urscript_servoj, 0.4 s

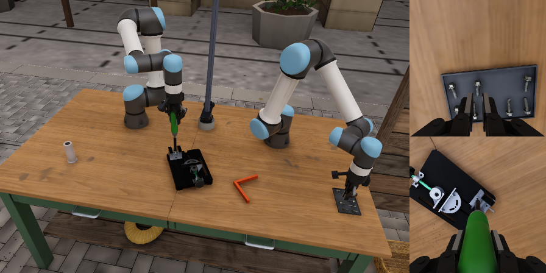R joints 29 -8 109 101 90 -126, 367 -95 270, 0 0 -100, -42 -91 0, 33. L joints -51 15 118 132 90 35, 478 714 63, -1 -3 -100, -100 7 1, 11. Camera 1505 226 1048, -79 -12 -60, -18 98 3
servoj([0.5100, -0.1384, 1.8977, 1.7622, 1.5696, -2.1935]) # right
rq_move(156) # right
servoj([-0.8839, 0.2641, 2.0579, 2.2997, 1.5634, 0.6170]) # left
rq_move(222) # left

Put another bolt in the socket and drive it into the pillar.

servoj([0.5105, -0.1328, 1.9195, 1.7911, 1.5702, -2.1932]) # right
rq_move(185) # right
servoj([-0.8884, 0.2688, 2.0661, 2.3351, 1.5733, 0.6166]) # left
